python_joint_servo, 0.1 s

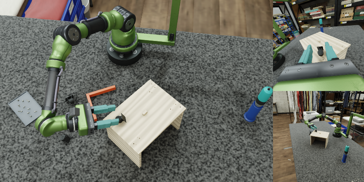R joints 35 60 38 63 -12 133 14, 453 42 218, -37 91 -17, 93 38 0, 44. Camera 894 192 1108, -52 -8 -85, -13 99 -1
arm.servo_j([0.612, 1.047, 0.662, 1.098, -0.209, 2.325, 0.248])
arm.gripper.move(0.044)

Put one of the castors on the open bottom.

arm.servo_j([0.612, 1.048, 0.662, 1.098, -0.210, 2.323, 0.247])
arm.gripper.move(0.036)
